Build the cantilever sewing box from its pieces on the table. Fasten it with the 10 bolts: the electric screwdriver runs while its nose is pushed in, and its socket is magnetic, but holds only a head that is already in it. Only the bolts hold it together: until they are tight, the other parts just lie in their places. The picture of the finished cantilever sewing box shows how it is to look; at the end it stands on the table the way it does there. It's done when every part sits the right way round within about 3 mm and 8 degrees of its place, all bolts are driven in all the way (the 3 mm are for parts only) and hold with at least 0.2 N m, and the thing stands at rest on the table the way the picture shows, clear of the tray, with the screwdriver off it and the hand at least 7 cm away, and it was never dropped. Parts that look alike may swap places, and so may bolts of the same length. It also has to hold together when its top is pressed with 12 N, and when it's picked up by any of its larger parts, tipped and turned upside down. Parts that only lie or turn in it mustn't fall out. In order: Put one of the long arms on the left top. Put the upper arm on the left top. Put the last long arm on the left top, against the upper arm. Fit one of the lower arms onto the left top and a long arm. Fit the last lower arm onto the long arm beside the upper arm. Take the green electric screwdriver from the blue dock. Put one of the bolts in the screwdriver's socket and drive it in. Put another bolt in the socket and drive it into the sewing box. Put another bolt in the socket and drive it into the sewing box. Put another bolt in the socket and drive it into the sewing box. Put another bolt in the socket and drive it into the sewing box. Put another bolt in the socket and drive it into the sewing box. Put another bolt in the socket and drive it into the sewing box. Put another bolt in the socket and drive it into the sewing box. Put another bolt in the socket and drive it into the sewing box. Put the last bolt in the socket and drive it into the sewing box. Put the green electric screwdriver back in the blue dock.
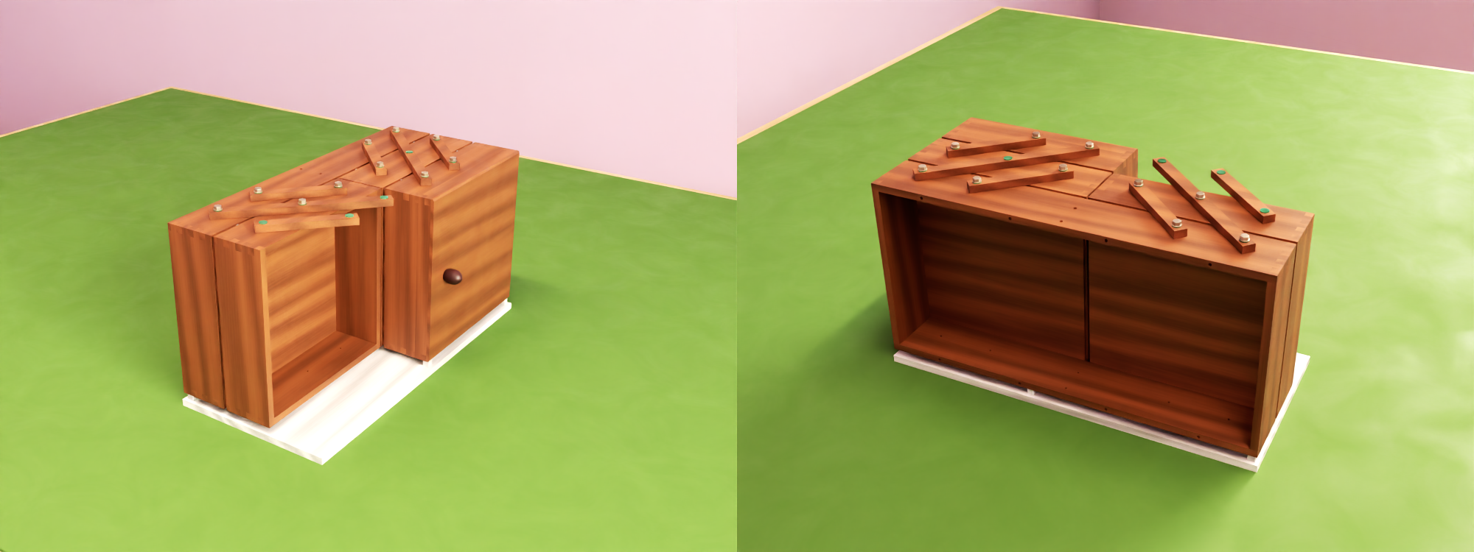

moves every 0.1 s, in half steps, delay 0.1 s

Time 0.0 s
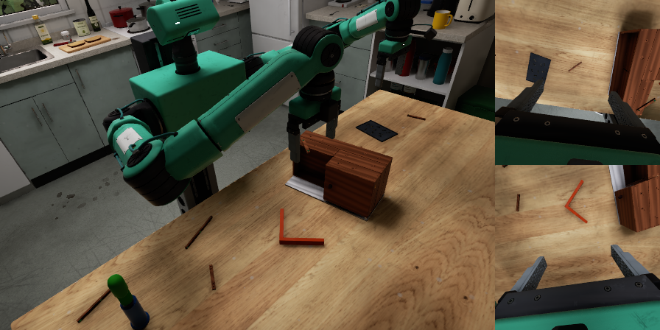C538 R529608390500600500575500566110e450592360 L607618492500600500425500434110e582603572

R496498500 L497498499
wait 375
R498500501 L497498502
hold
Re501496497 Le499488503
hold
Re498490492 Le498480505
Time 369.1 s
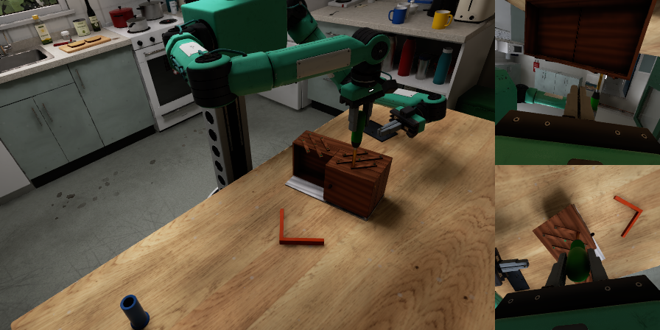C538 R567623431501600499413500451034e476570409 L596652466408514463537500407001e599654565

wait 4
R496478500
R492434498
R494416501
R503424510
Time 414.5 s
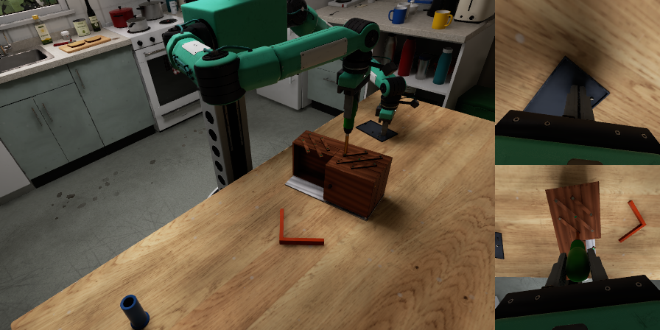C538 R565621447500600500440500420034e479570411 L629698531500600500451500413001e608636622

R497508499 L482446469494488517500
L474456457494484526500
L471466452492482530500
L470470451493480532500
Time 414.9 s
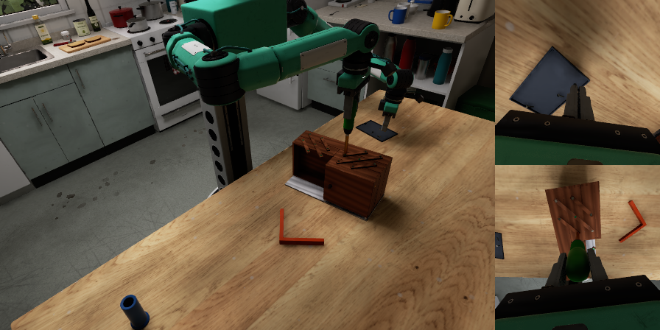C538 R565621447500600500440500420034e479570410 L625688524485599495460489409002e609637618

L470468451493480532500
L469470446494482531500
L471470445494482531500
L472470447495482532500
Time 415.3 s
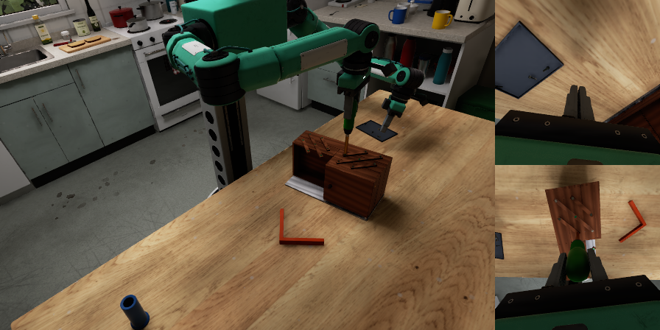C538 R565622447500600500440500420034e479570410 L619682513464592487477477405001e609642609

L473468449498482533500
L471468450498484533500
R498506501 L471466450498484533500
L473466453501484534500
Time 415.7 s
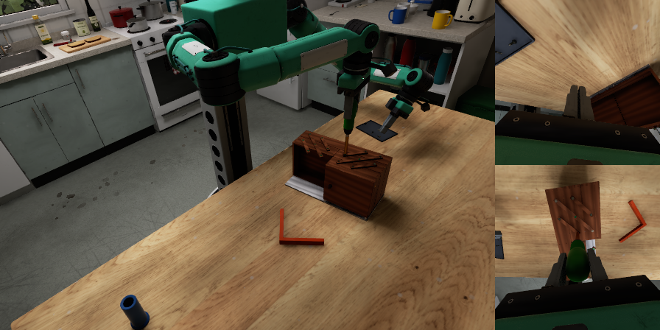C538 R565622447500600500440500420034e479570411 L613676502445580479496472404001e607647599

R496506500 L475466452501486534500e508502461
L474466450501486534500e512496464
L474466450501486534500
L472466451502488536500
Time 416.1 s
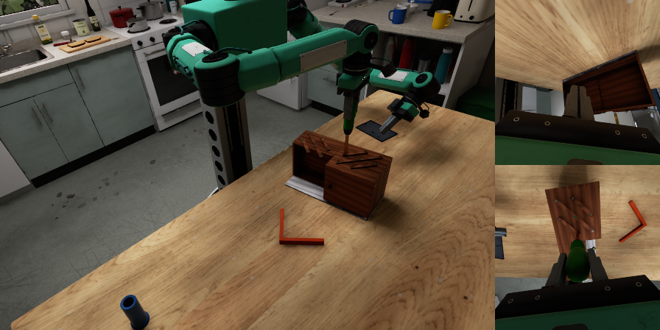C538 R565622447500600500440500420034e479571410 L608669491428564473513475404001e608648590

L471466452504488535500
L472466451504490535500
R497506502 L474466450504492535500
L475464448506492535500
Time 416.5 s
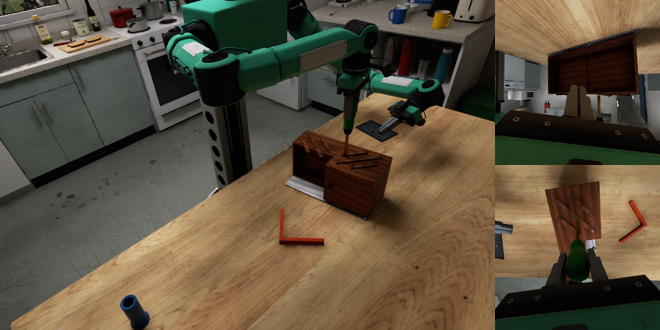C538 R565622447500600500440500420034e479571410 L603662481416544468527482405001e605651580

R497506499 L475464448506492535500
R497506499 L477466451505494534500
R497508499 L478470457504494532500
L484476468504496523500
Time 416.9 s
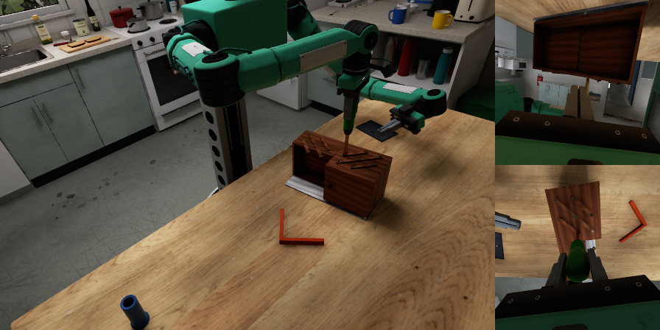C538 R565622447500600500440500420034e479571410 L598654470409523465534495406001e601653570

L490486483502498515500
L496492493
L497498499501498502500
hold
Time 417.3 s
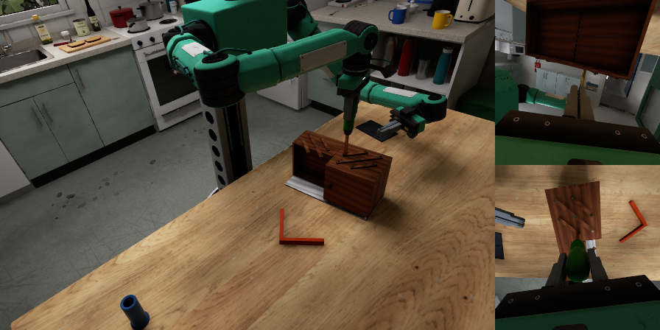C538 R565622447500600500440500420034e479571410 L597652466408514464536500407001e599654565

L498498501
hold
hold
R496506500
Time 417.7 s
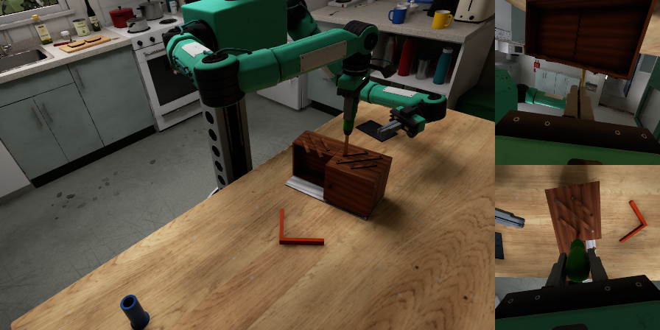C538 R565622447500600500440500420034e479571410 L597652466408514464537500407001e599654565

R496508500
hold
hold
hold
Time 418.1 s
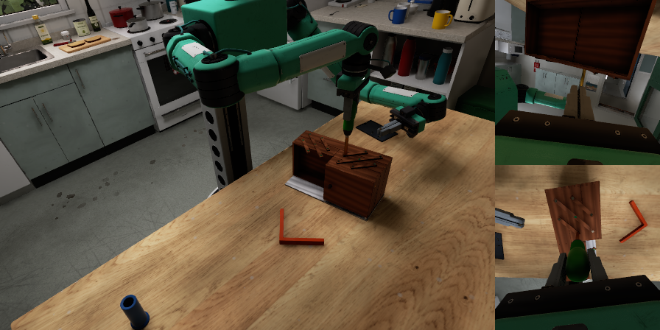C538 R565623447501600500440501420034e479571410 L597652466408514464537500407001e599654565

hold
R498506501
hold
hold
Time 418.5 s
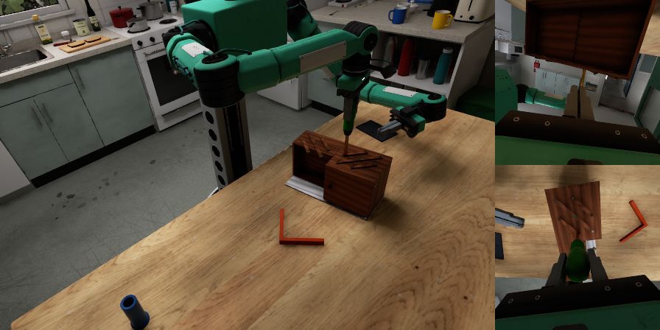C538 R565623447501600500440500420034e479571410 L597652466408514464537500407001e599654565

hold
R498508501
hold
hold
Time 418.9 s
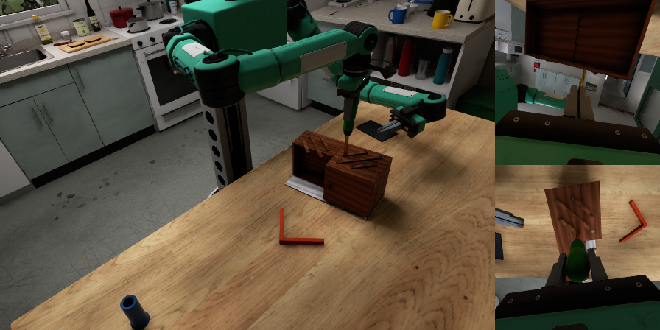C538 R565623447500600500440500420034e479571410 L596652466408514464537500407001e599654565

hold
hold
R497506499500500500500
hold
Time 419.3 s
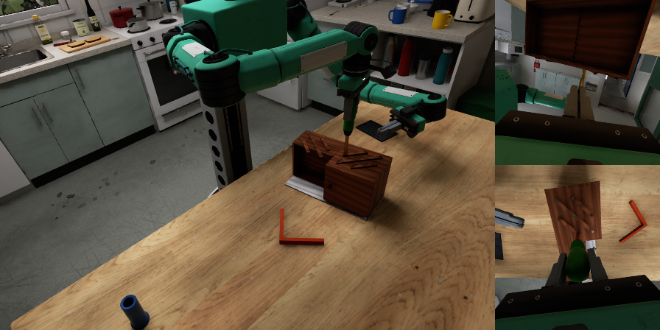C538 R565623447500600500440500420034e479571410 L597652466408514464537500407001e599654565

hold
hold
hold
R498492501
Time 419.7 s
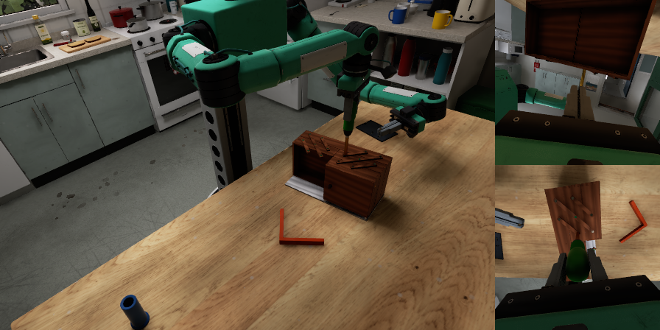C538 R565623447500600500440500420034e479571410 L597652466408514464537500407001e599654565

R498452501
R501420502
R505416509500502500500
R516442516500508500500
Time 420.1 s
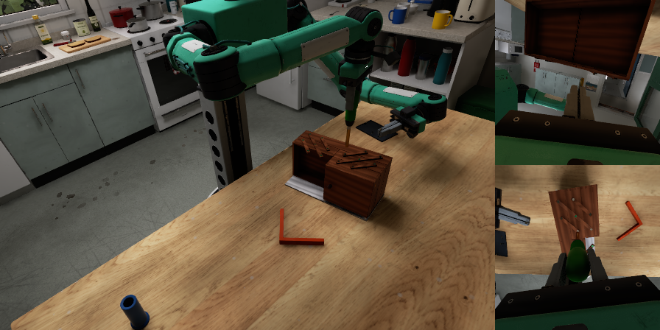C538 R566612447500600500440500420034e480567411 L597652466408514464537500407001e599654565

R539468524500516500500
R560486533500522500500
R573494544499526498500
R577496551499528498500
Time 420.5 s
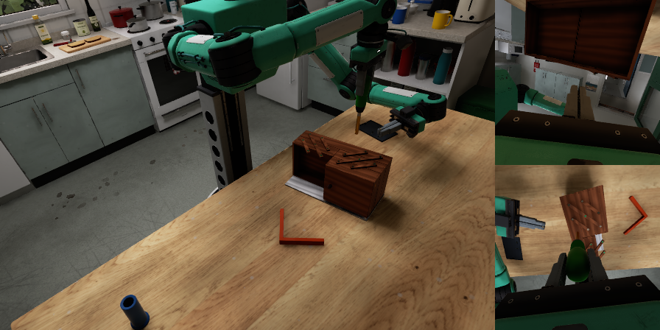C538 R575606453500600500430500429034e488562416 L597652466408514464537500407001e599654566

R574496550499530498500
R567496545499528498500
R556498537499522498500
R544498528499518498500
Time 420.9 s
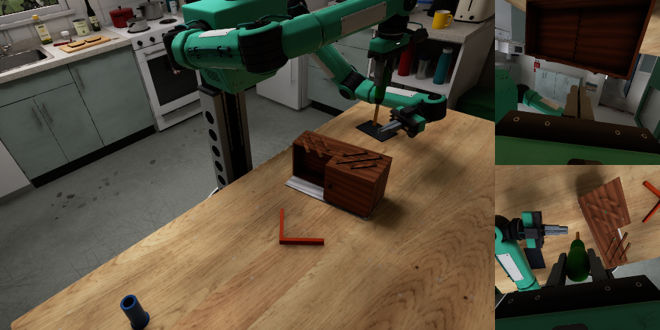C538 R591606463500600500417500444034e504561427 L597652466408514464537500407001e599654566

R529496518500512500500
R513494511500506500500
R503496505
R498496501
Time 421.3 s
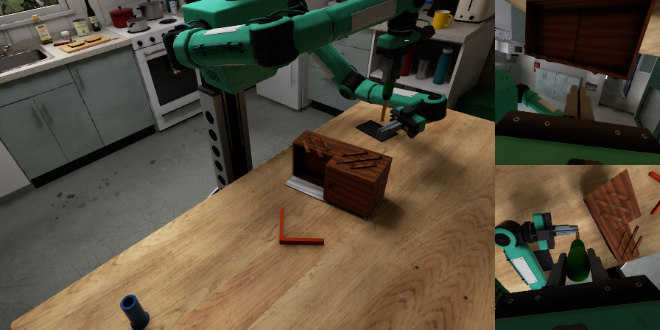C538 R597606467500600500413499451034e511560433 L597652466408514464537500407001e599654566

hold
hold
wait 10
R496500500
R495508498
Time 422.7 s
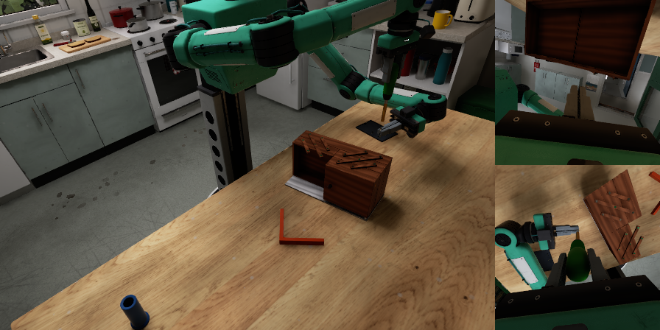C538 R598606467500600500413500451034e511560434 L597652466408514464537500407001e599654566

R495516498
R496524498
R495526498
R495520498
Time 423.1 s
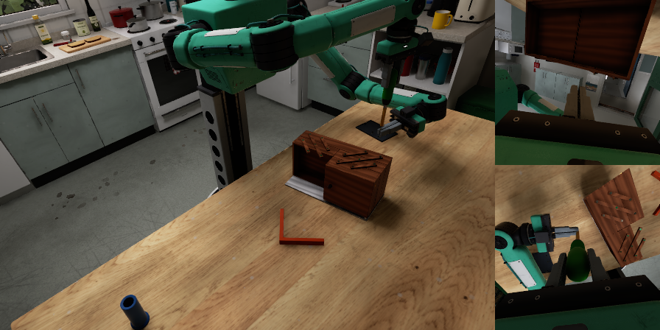C538 R597611466500600500413500451034e511562433 L597652466408514464537500407001e599654566

R496512500
R497508502
R497510502
R496510500
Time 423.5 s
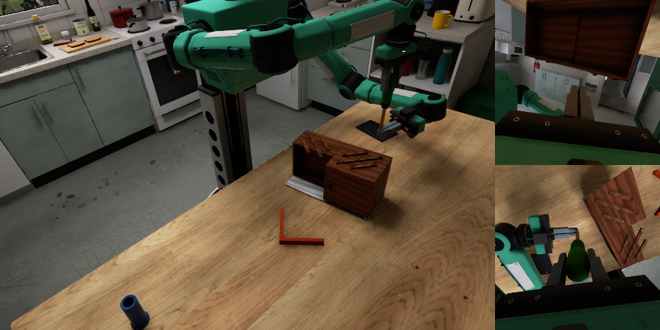C538 R597613466500600499413500451034e510564432 L597653466408515464537500407001e599654566

R496510500
R495510498
R496508500
R496508500
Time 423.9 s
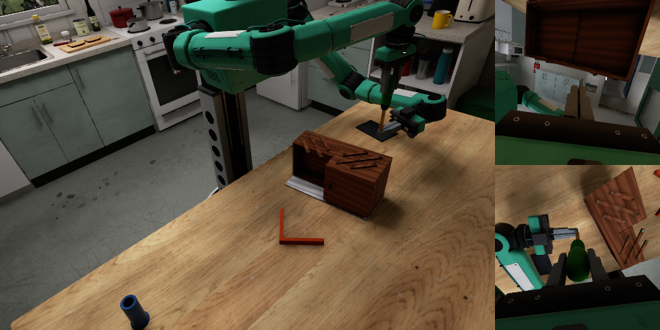C538 R597614466500600500413500451034e510565432 L597653466408515464537500407001e599654566

R497510502
hold
R497506502
R495500503
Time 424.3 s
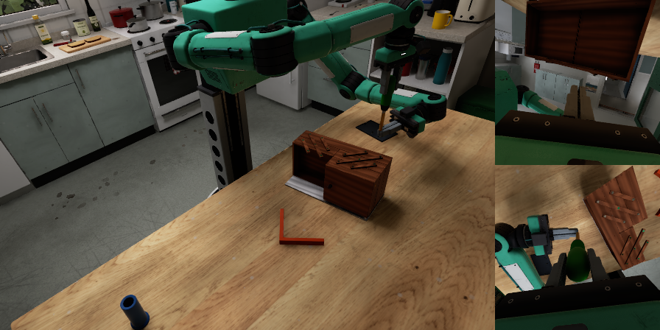C538 R597615466500600499413500451034e510565432 L597653466408515464536500407001e599654566

R494496501
R496494500
R497494502
R497496502
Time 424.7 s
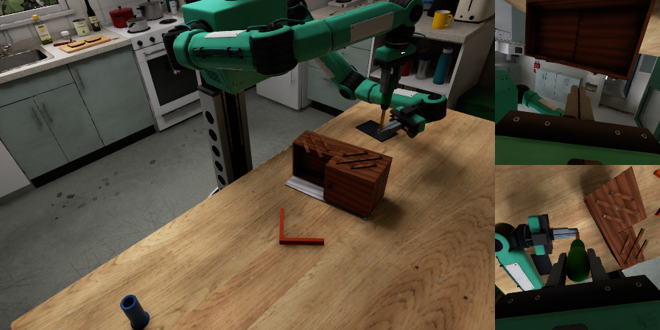C538 R597614466500600499413500451034e510565432 L597652466408515464537500407001e599654566

hold
hold
hold
hold
hold
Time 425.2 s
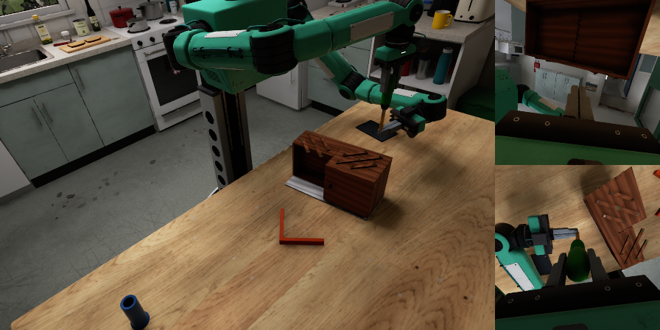C538 R597614466500600499413500451034e510564432 L597652466408514464537500407000e599654566

hold
hold
hold
hold
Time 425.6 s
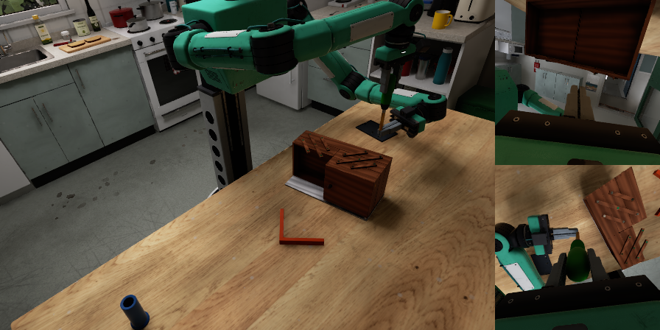C538 R597614466500600499413500451034e510564432 L597652466408514464537500407001e599654566

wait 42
L497498499500500500514
L497498499500500500509
hold
hold
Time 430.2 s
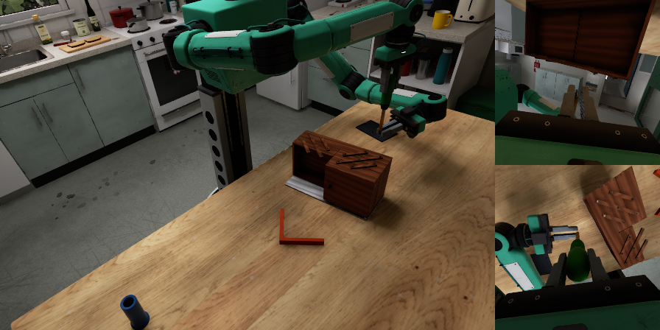C538 R597614466500600500413500451034e510564432 L597652466408514464537500407010e599654565

R498494501 L498498501
R498486501 L506498506
R497476502 L516498512499500498500
R494468501 L527504524496502489500
R491466500 L531510538493504476500
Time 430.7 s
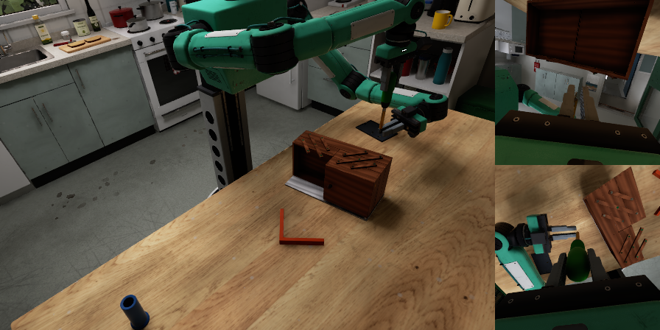C538 R597612466500600500413500451034e510563433 L599652467408514464537500407010e600654566

R477472497 L524514542492506470500
R458482494 L515520540490508466500
R432496486 L510522538490508466500
R411506481 L509524541490508466500
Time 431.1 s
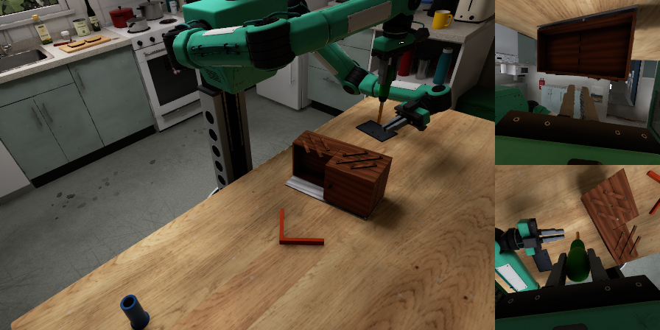C538 R593607466500600499413500451034e507561430 L605656475411531466531487406010e604651572

R397508480e424502442 L509526541490510466500
R391506481 L511524540490512466500
R392506483 L512524541492512465500
R397508485 L510524542493512467500
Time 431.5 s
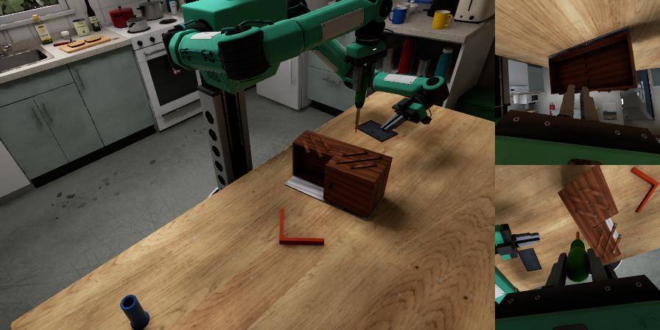C538 R573609462501600499413500451034e491561418 L607661483419550469520473406010e607649581

R411510486 L512522541493514467500
R430514489 L513522539493516467500
R457518492500500500500 L514524540496516468500
R480518497 L513526543496516468500
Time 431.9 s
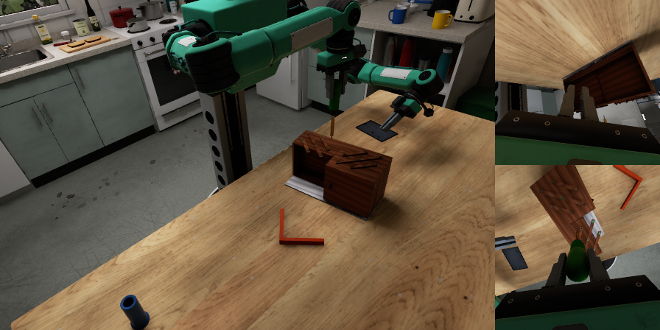C538 R554612459500600500413500451034e475563410 L610667492430567474502465406010e609647590

L513524543496516468500
R498500501 L512522541497518470500
L513520539498520469500
L513520539498520469500
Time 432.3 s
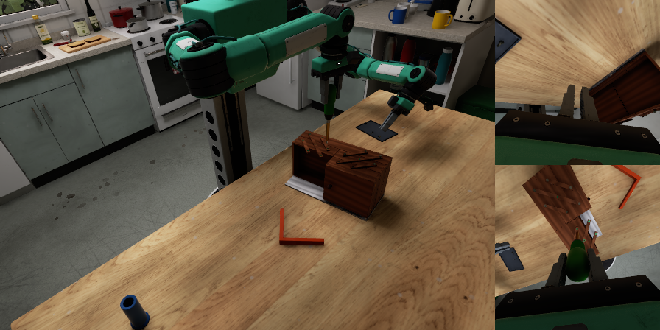C538 R552614458500600499413500451034e473564409 L614673501445581479482464408010e610644598

L516520541499520470500
L518520545501520469500
L518516545502520471500
L517516543502522471500
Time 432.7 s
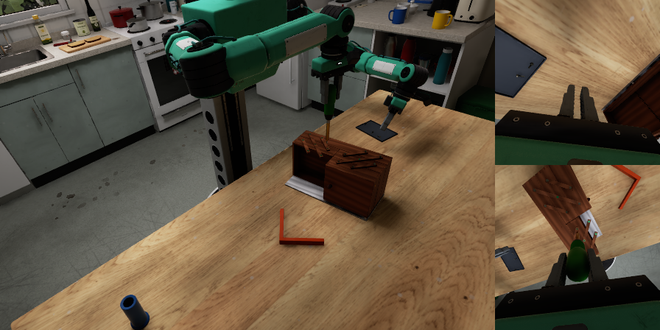C538 R552614458500600499413500451034e473564409 L618677510462591486461470413010e612640606

L516518544505522472500
L516520544505522472500
L515520542505522472500
L514520540508522473500
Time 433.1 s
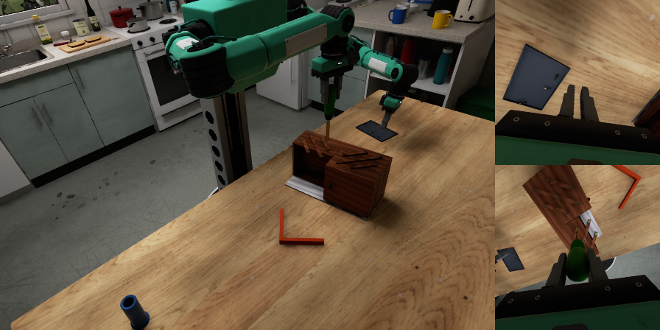C538 R552614458500600499413500451034e473564409 L622682519480598493442483420010e612636614

L512528537507522475500
L509534532506518478500
L505530520504510486500
L502522508
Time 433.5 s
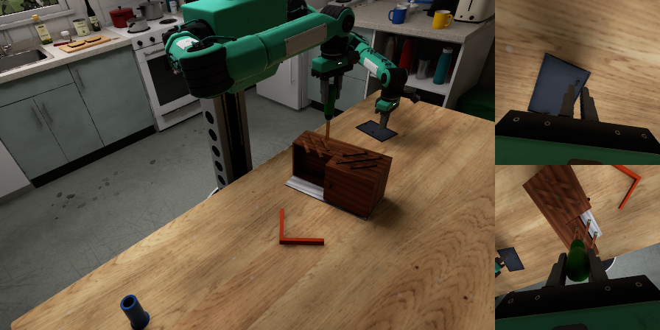C538 R552614458500600499413500451034e473564409 L625688527498600499429498430010e612632620

L499512503
hold
hold
hold
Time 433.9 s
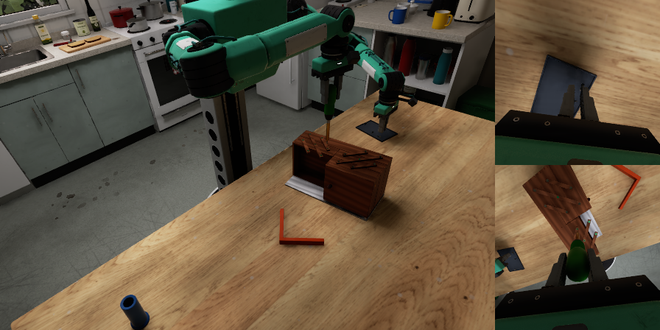C538 R552614458500600499413500451034e473564409 L625692528500600500428500431010e612633621

hold
hold
hold
hold
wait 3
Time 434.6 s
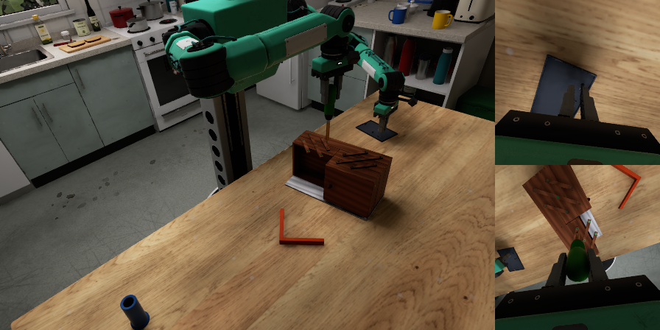C538 R552614458500600499413500451034e473564409 L625692528500600500428500431010e612633621

hold
hold
hold
hold
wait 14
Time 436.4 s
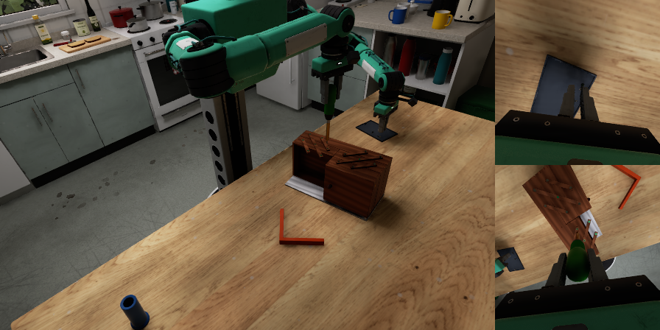C538 R552614458500600499413500451034e473564409 L625692528500600500428500431010e612633621

hold
hold
hold
hold
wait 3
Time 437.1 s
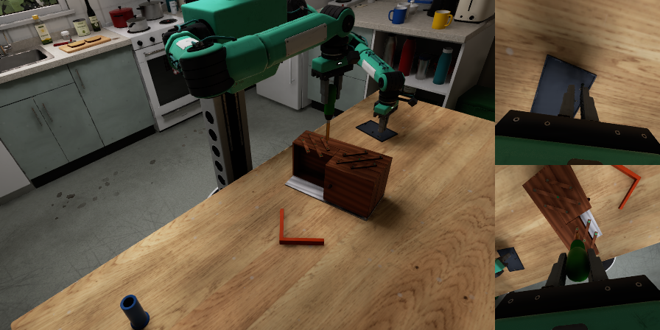C538 R552614458500600499413500451034e473564409 L625692528500600500428500431010e612633621

hold
R497500499 L497496499500502500504
R498508497 L496496500500508500500
R502516495 L494496501500516500500
R502518495 L492496502499528498500
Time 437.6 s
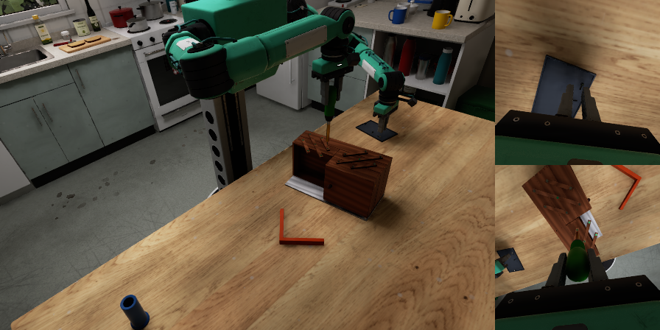C538 R553616458500600499413500451034e473565409 L625691528500600500425500434014e612633621

R499516498 L493494504499534498500
R497510499 L492492507500536500500
R497506502 L491492505500538500503
R497504502 L491492505500538500500
